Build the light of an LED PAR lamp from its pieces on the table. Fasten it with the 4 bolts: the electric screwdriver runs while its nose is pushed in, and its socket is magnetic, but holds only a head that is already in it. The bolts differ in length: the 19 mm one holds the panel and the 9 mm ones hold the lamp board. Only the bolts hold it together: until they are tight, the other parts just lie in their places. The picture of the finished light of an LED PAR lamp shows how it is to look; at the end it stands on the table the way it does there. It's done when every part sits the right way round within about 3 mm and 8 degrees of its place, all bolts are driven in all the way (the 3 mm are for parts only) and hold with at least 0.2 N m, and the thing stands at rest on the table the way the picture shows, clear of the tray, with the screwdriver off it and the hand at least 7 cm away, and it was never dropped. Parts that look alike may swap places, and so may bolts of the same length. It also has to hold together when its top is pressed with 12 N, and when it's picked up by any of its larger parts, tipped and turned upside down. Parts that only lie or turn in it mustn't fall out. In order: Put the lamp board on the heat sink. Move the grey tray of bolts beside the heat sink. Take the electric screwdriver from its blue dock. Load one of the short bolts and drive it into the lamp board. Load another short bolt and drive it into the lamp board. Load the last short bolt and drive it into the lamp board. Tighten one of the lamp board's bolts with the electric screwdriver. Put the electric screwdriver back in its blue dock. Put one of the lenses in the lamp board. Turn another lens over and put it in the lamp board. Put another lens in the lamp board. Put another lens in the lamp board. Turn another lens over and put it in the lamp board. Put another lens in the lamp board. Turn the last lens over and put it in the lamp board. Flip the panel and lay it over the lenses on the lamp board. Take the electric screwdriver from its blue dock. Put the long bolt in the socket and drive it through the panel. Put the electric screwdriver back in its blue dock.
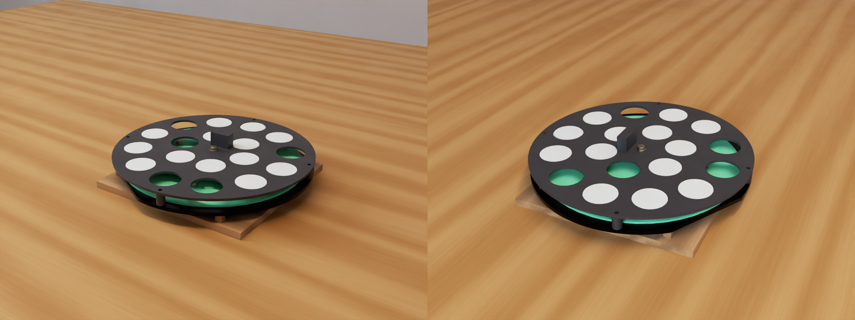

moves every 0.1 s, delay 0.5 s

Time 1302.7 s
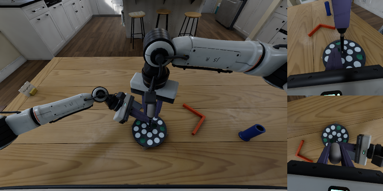C550 R505600301496600499406496533033e582538298 L511623313583554487482504402000e396576274 E500550

hold
hold
hold
hold
hold
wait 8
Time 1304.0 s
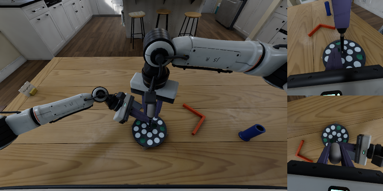C550 R505600301496600499406496533033e582538298 L511623313583554487482504402000e396576274 E500550

hold
hold
hold
hold
hold
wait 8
